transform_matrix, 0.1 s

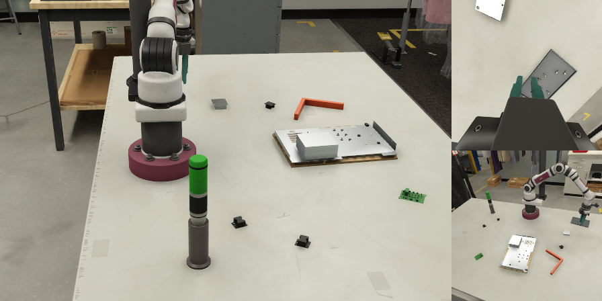R 62 463 810, -5 -1 -100, -93 -37 5, 18. Camera 1 -1324 1496, 11 88 -47, 99 -11 2
matrix: 0.367 -0.929 -0.050 0.062 -0.930 -0.367 -0.010 0.463 -0.009 0.050 -0.999 0.810; gripper: 0.018

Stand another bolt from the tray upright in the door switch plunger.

matrix: 0.343 -0.939 -0.007 0.037 -0.939 -0.343 -0.006 0.492 0.003 0.009 -1.000 0.803
